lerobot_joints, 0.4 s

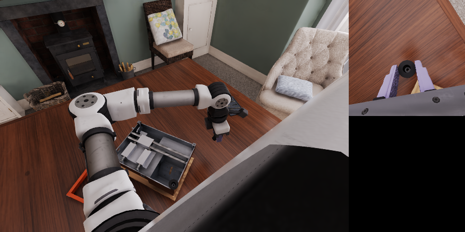R joints 0 89 92 117 92 78 -1, 447 -409 145, -8 -17 -98, -90 44 0, 31. Torso joints 660. Base. Head -35 48. Camera 235 -45 690, 55 -38 -74, -57 -82 0
{"j1.pos": 0.0, "j2.pos": 89.2, "j3.pos": 91.9, "j4.pos": 117.3, "j5.pos": 91.8, "j6.pos": 77.7, "j7.pos": -1.2, "grip.pos": 28, "t1.pos": 659.9, "forward.pos": 0.0, "left.pos": 0.0, "turn_left.pos": 0.0, "pan.pos": -35.0, "tilt.pos": 48.1}

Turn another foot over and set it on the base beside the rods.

{"j1.pos": -12.1, "j2.pos": 81.9, "j3.pos": 87.7, "j4.pos": 117.1, "j5.pos": 79.7, "j6.pos": 76.5, "j7.pos": 40.8, "grip.pos": 18, "t1.pos": 660.1, "forward.pos": 0.0, "left.pos": 0.0, "turn_left.pos": 0.0, "pan.pos": -35.0, "tilt.pos": 48.1}
